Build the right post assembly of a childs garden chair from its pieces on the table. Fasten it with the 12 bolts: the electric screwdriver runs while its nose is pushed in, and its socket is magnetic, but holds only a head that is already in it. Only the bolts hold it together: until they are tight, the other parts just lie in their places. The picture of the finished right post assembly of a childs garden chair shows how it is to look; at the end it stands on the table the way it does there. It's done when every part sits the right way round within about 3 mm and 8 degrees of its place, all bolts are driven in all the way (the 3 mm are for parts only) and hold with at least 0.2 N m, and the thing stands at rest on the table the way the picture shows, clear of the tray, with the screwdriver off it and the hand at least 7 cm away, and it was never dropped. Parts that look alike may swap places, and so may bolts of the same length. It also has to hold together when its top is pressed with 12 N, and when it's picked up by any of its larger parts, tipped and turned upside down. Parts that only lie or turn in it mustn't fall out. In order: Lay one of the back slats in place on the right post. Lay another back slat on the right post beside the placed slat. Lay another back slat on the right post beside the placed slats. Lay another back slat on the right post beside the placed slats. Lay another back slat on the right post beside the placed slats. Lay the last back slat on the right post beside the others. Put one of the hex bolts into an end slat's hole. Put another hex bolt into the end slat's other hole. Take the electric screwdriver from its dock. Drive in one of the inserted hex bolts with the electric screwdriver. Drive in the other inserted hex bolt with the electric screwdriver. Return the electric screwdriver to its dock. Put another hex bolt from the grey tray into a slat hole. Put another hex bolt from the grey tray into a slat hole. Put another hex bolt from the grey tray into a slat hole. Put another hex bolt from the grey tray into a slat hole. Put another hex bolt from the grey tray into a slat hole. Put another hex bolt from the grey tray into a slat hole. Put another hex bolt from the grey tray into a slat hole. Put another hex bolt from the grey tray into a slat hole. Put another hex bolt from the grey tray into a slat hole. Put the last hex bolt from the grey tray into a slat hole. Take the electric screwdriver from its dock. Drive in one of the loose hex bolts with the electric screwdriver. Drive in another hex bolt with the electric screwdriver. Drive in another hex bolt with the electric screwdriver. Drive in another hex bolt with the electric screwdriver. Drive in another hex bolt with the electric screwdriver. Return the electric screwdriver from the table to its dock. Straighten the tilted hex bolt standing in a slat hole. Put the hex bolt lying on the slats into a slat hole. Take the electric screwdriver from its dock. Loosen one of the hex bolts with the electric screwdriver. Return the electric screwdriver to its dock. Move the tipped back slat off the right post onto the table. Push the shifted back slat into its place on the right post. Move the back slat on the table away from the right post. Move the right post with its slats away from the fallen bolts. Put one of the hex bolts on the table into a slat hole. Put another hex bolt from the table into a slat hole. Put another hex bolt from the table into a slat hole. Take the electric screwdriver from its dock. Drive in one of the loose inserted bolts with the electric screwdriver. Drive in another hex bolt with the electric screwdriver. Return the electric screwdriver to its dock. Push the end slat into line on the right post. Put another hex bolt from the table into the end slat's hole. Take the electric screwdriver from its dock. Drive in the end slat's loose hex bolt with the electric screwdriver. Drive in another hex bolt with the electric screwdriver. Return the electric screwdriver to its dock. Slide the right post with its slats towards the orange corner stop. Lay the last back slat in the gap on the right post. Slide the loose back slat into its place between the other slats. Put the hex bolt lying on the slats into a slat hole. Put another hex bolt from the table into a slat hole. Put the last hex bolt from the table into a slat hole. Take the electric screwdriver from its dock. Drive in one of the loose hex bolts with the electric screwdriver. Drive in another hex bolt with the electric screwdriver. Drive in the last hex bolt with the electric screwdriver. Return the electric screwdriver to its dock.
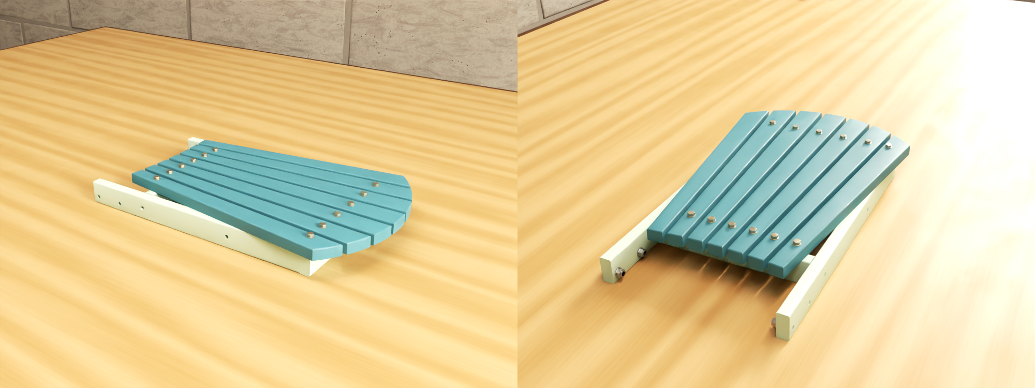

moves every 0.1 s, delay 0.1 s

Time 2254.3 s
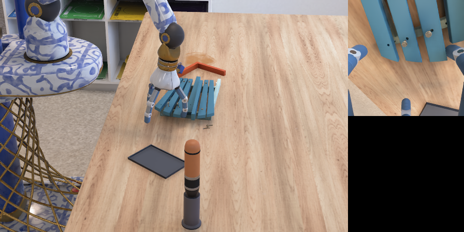C529 R490716649485599501548508413130t500427647i563536646m437536647e456592679

hold
hold
hold
hold
hold
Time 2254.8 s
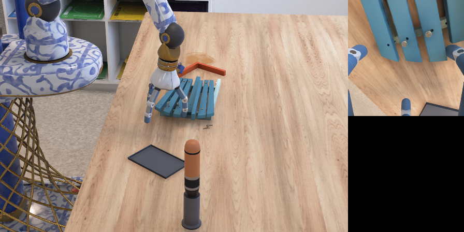C529 R490716649485599501548508413130t500427647i563536646m437536647e456592679

hold
hold
hold
hold
hold
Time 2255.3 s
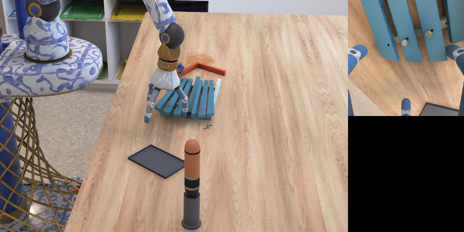C529 R490716649485599501548508413130t500427647i563536646m437536647e456592679

hold
hold
hold
hold
hold
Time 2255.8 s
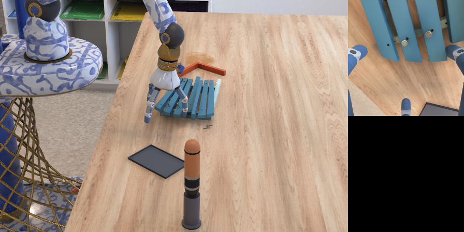C529 R490716649485599501548508413130t500427647i563536646m437536647e456592679

hold
hold
hold
hold
hold
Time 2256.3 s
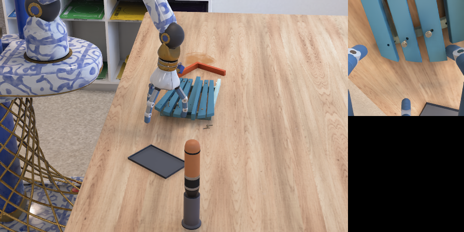C529 R490716649485599501548508413130t500427647i563536646m437536647e456592679

hold
hold
hold
hold
hold
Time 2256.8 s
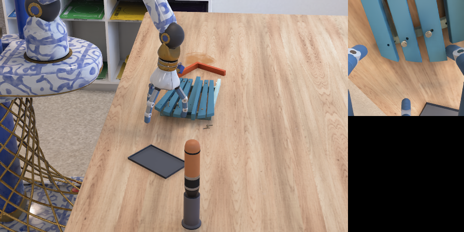C529 R490716649485599501548508413130t500427647i563536646m437536647e456592679

hold
hold
hold
hold
hold
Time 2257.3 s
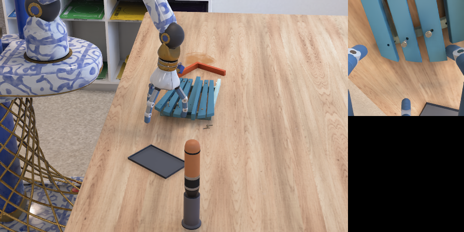C529 R490716649485599501548508413130t500427647i563536646m437536647e456592679

hold
hold
hold
hold
hold
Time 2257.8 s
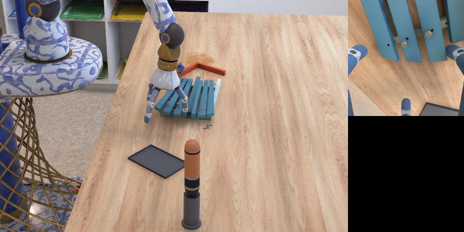C529 R490716649485599501548508413130t500427647i563536646m437536647e456592679

hold
hold
hold
hold
hold
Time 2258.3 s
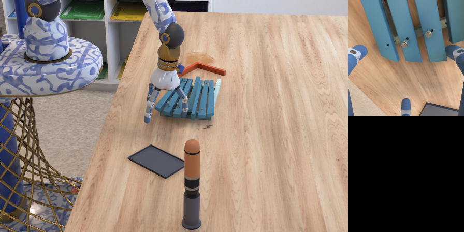C529 R490716649485599501548508413130t500427647i563536646m437536647e456592679

hold
hold
hold
hold
hold
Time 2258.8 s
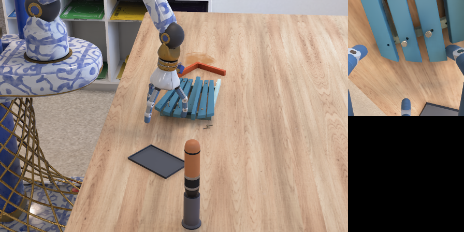C529 R490716649485599501548508413130t500427647i563536646m437536647e456592679

hold
hold
hold
hold
hold
